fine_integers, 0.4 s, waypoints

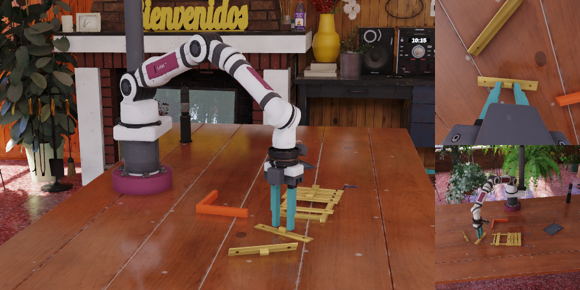R 432 -301 26, 0 0 -100, -87 49 0, 28. Camera 556 -1611 514, -20 95 -23, 98 20 -1
43170,-30063,2598,-15880,27094,-48,2836

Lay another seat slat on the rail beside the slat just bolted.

43255,-29927,1756,-15925,27076,-95,2836
